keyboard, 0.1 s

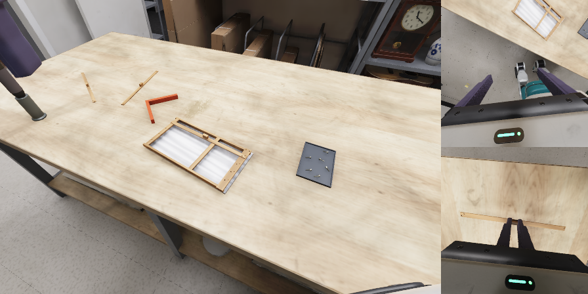R 668 404 248, 0 100 0, -47 0 -88, 17. L -224 65 142, 0 100 0, 99 0 17, 128. Base. Camera 480, 0 74 67, 100 0 0

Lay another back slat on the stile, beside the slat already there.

R> a12 r6 w3 e1 x17
